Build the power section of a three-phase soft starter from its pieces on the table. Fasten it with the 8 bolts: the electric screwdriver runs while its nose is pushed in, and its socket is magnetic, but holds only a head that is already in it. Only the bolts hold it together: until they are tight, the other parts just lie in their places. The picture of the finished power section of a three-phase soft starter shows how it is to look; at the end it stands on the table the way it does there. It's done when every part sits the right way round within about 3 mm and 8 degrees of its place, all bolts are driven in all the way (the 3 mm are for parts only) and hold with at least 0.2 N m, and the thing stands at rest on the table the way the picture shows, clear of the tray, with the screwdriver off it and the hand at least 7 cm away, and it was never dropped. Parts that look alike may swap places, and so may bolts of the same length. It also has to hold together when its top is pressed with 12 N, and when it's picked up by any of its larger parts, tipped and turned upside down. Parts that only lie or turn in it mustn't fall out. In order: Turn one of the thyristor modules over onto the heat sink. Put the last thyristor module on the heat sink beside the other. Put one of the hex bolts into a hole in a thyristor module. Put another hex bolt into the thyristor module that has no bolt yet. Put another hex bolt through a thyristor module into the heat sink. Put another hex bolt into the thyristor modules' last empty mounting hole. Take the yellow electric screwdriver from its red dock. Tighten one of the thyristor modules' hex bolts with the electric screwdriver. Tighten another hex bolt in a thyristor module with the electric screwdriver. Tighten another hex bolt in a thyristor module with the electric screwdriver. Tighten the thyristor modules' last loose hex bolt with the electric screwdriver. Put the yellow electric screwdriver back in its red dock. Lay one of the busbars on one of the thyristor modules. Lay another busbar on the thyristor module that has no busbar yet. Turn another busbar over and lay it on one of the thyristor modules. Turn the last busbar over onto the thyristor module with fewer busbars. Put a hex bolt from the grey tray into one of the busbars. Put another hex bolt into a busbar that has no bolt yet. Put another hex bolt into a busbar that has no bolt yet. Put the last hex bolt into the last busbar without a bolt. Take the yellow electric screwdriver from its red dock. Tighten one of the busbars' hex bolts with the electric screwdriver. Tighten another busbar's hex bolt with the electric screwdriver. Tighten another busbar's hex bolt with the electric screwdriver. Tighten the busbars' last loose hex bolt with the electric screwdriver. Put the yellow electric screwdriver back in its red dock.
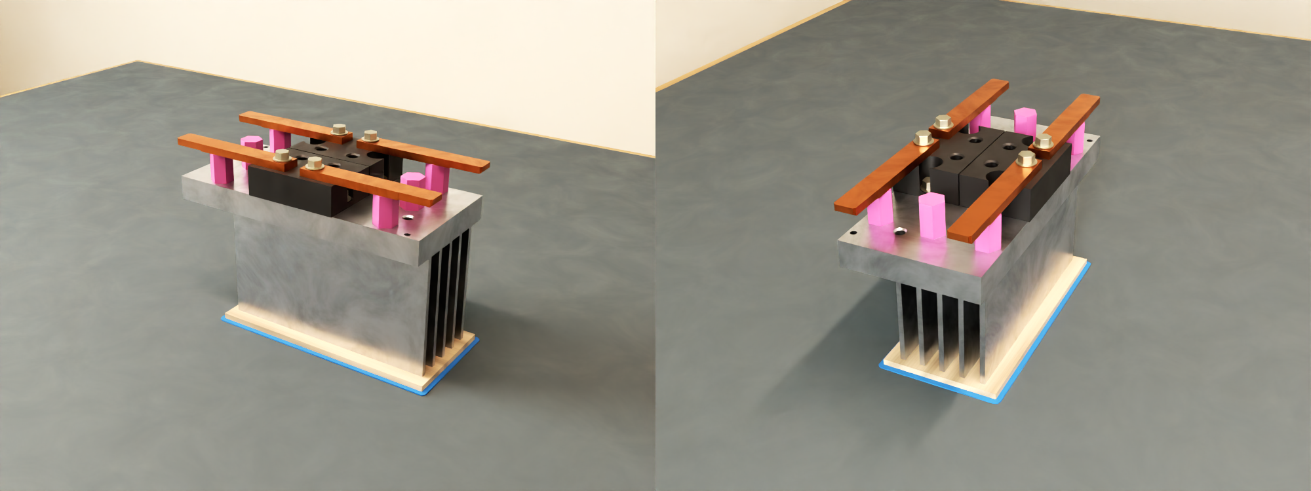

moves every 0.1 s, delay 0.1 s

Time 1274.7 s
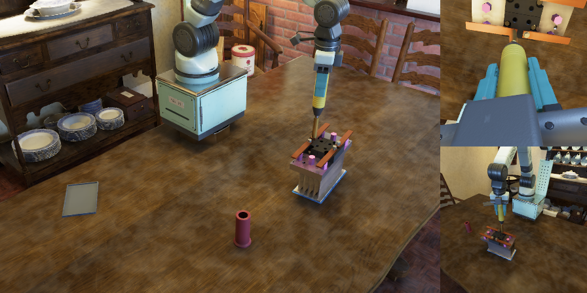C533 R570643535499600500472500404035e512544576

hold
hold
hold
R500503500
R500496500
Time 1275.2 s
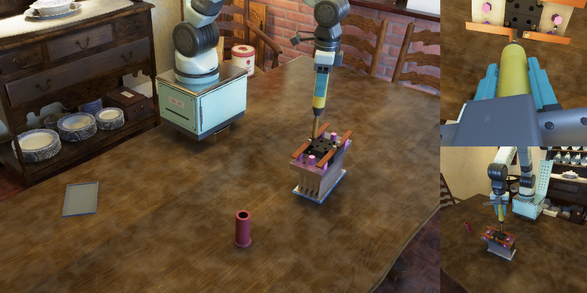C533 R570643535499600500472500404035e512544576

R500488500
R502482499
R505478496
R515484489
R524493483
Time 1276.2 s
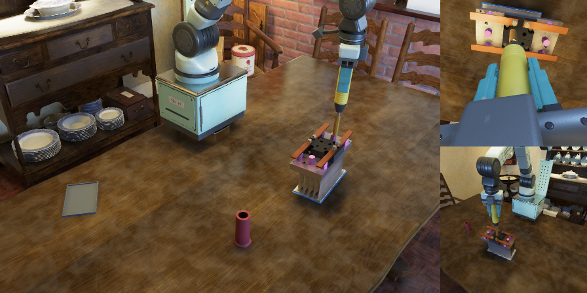C533 R583636525499600500472500404035e521551570

hold
hold
hold
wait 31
R500500500
hold
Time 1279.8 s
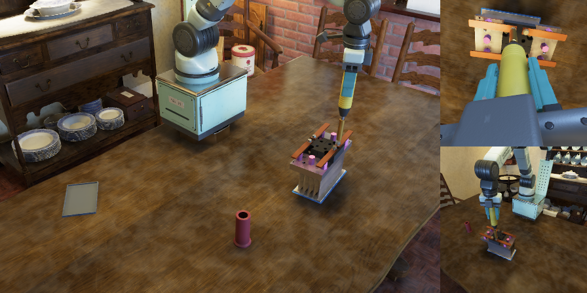C533 R585638524500600500472500404035e522552568

R500501500
R500501500
R500502500
R500502500
R500502499
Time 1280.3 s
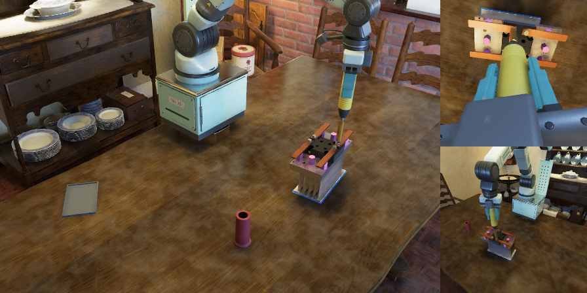C533 R585639524500600500472500404035e523553568

R500502499
R500502500
R500503500
R500503500
R500504500
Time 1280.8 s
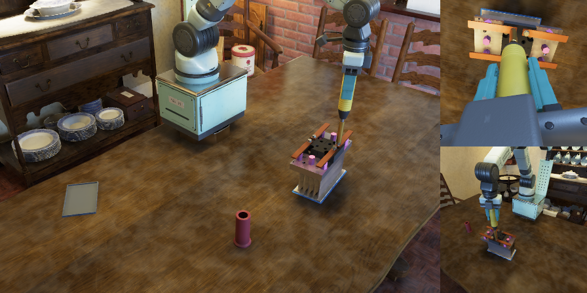C533 R585640524500600500472500404035e523553568

R500505500
R501505500
R501504501
R500503500
R500504500
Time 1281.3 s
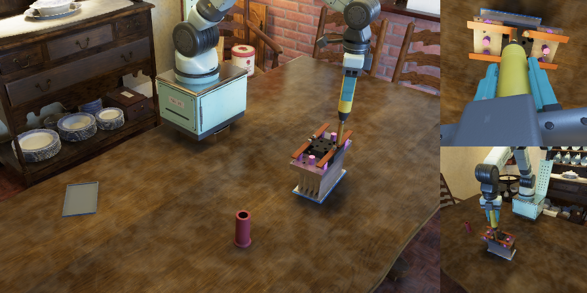C533 R585641524499600500472500404035e524553568

R500504500
R501504500
hold
R500504500
hold
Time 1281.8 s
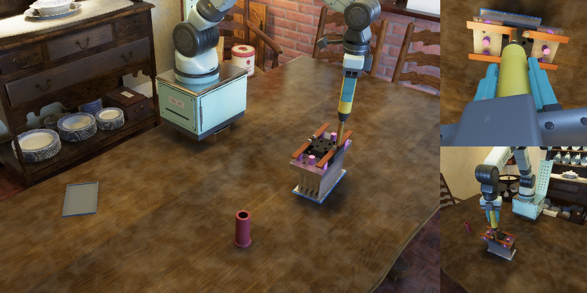C533 R586641524499600500472500404035e524554568

R500504500
hold
R500504500
R500504500
Re503501502
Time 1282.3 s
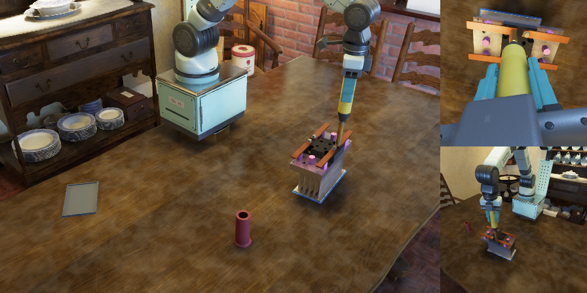C533 R586642524499600500472500404035e524554568

R500504500
hold
R500504501
hold
R500504500
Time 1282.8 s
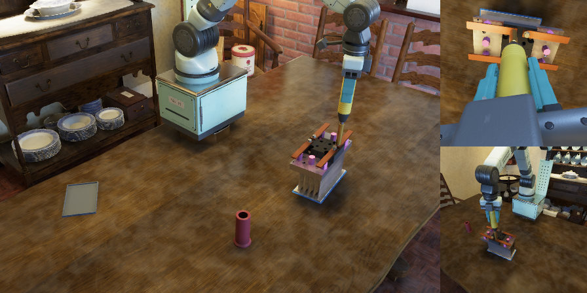C533 R585642524499600500471500404035e524554568

R501504500
hold
R500504500
R500504500
R500505500
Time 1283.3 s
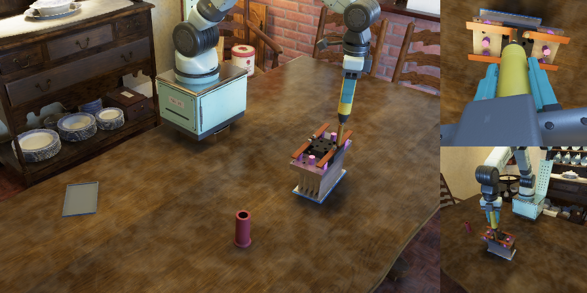C533 R586642524499600500471500404035e525554568

hold
hold
hold
hold
hold
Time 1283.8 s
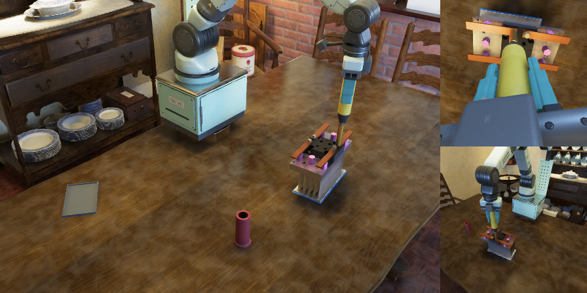C533 R585643524499600500471500404035e525554568

R500504500
hold
hold
hold
hold
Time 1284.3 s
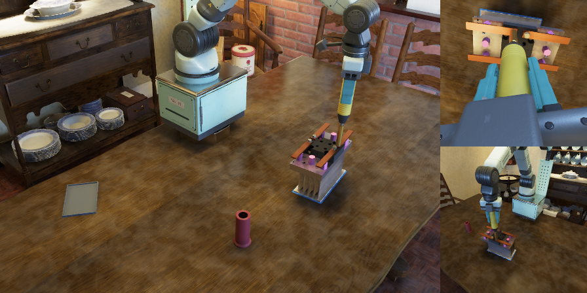C533 R585643524499600501472500404035e525554568

hold
hold
hold
hold
hold
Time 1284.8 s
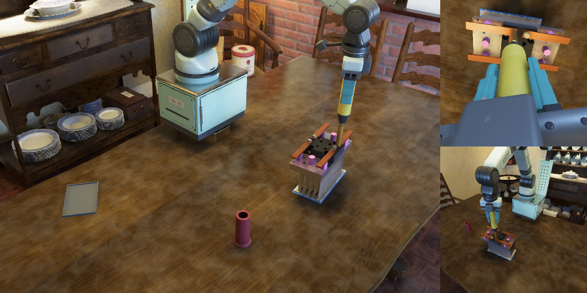C533 R585643524499600500471500404035e524554568

hold
hold
hold
hold
R500500500
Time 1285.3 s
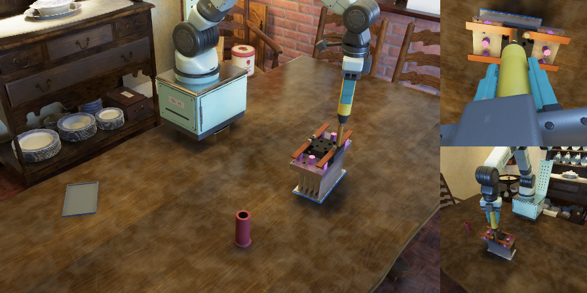C533 R585643524499600500471500404035e525554568

R499494500
R499487500
R500481499
R497481494
R491488486
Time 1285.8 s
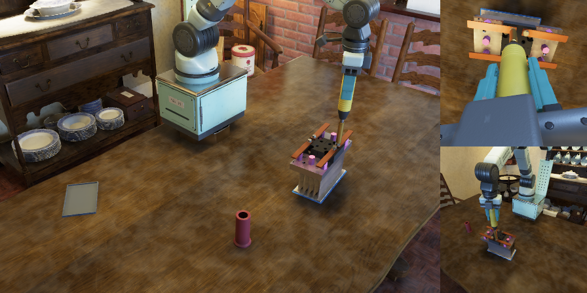C533 R585639523500600500471500404035e523553569

R488497484
R490505488
R495507494
R497504497
hold
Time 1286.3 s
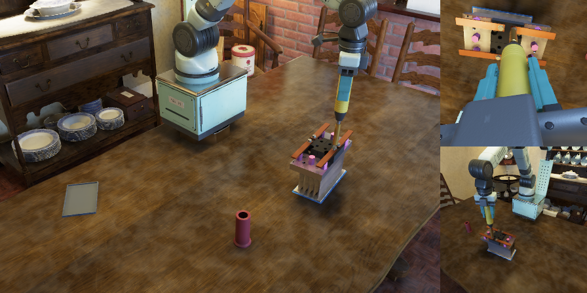C533 R581638518500600500472500404035e521553567

hold
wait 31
R501499500
hold
R501500500
R500501500
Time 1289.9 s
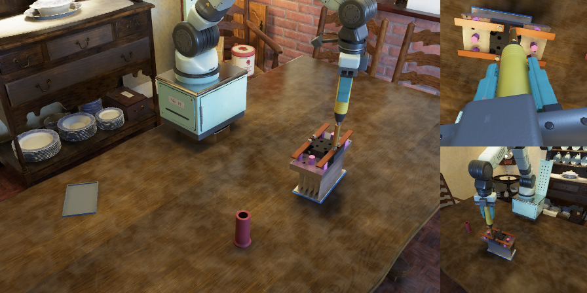C533 R581638518500600500472500404035e522553566

R500502500
R500501500
R501501500
R501501500
R500501500
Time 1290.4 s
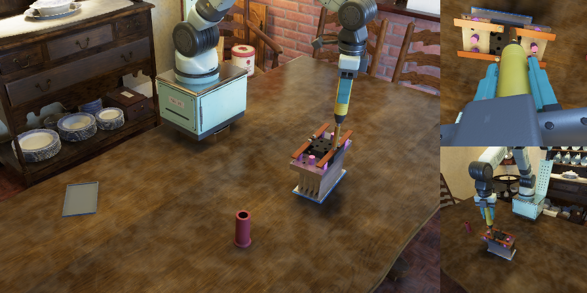C533 R581639518500600500472500404035e522553566

R499501501
R500501500
R500501500
R500501500
R500501500
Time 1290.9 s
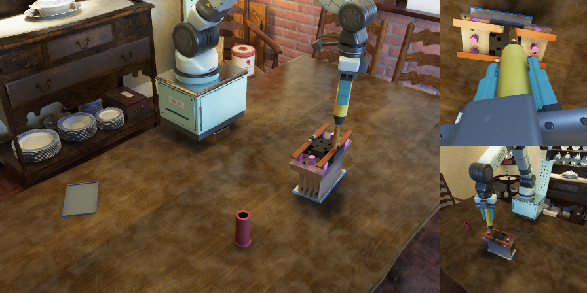C533 R581641518499600500472500404035e522553566

R501502500
R501503500
R500503501
R500503501
hold
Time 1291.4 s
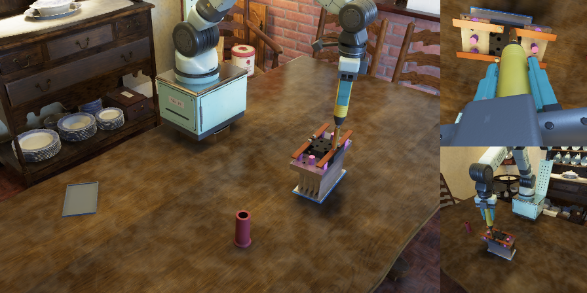C533 R581641518499600500472500404035e522553566

R500503500
R500503500
R500504500
hold
hold
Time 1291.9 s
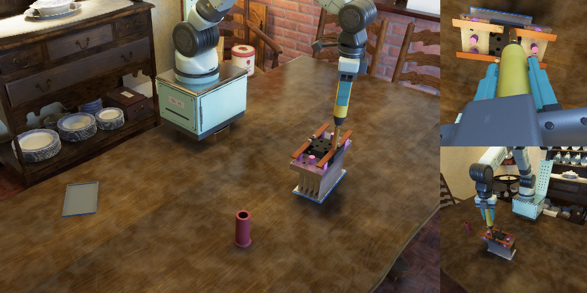C533 R581641518499600500472500404035e522554566

hold
R500504500
hold
hold
hold
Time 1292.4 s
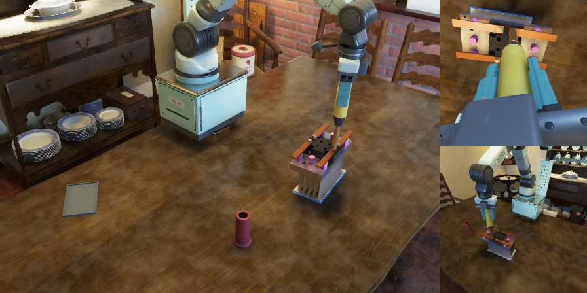C533 R581641518499600500472500404035e522554566

hold
R500504501
hold
hold
R500504500
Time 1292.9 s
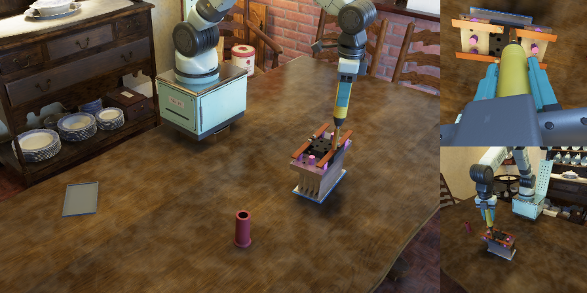C533 R581642518499600500472500404035e522554566

hold
R500504500
hold
hold
R500504501
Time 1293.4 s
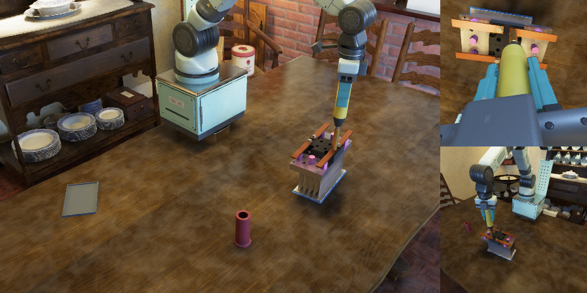C533 R581642518499600500472500404035e523554566

hold
R500504500
R500504500
hold
hold
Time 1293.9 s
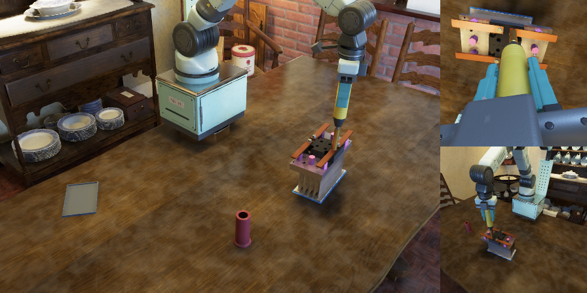C533 R581642518499600500472500404035e523554566

hold
hold
hold
hold
hold
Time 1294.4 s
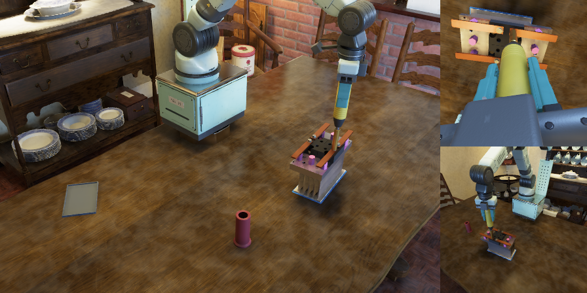C533 R581643518499600500472500404035e523554566

hold
hold
hold
hold
hold
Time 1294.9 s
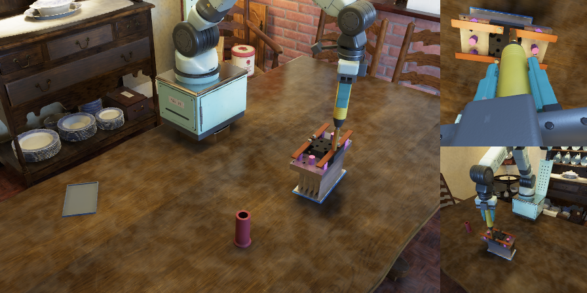C533 R581643518499600500472500404035e523554566

hold
hold
R500502500
hold
R500503500
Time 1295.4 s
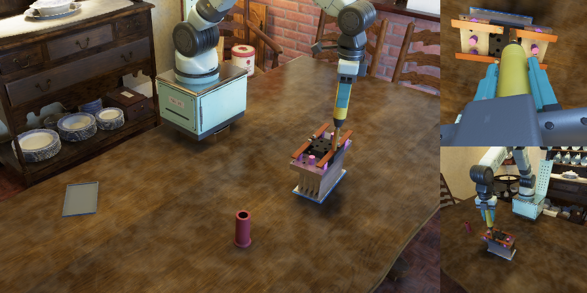C533 R581643518499600500472500404035e523554566

hold
hold
hold
hold
hold
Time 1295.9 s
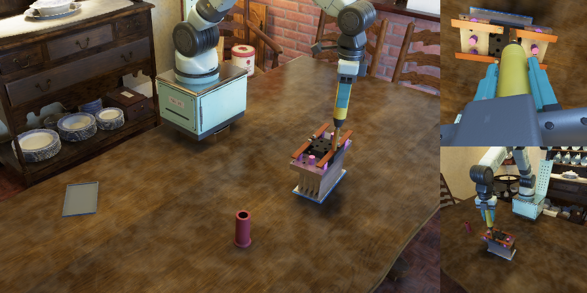C533 R581643518499600500472500404035e523554566

hold
hold
hold
hold
hold
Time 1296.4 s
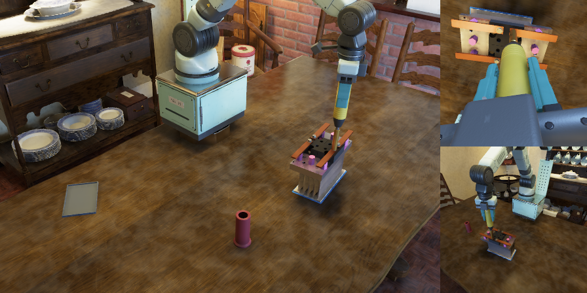C533 R581643518499600500472500404035e523554566

hold
hold
hold
hold
hold
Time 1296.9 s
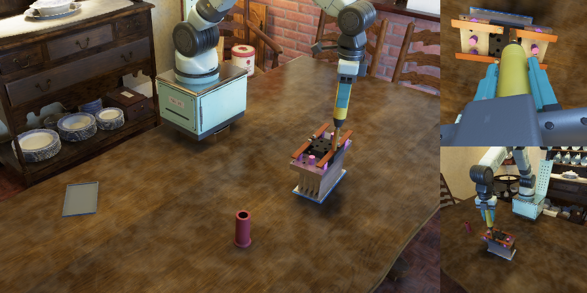C533 R581643518499600500472500404035e523554566

hold
hold
hold
hold
hold
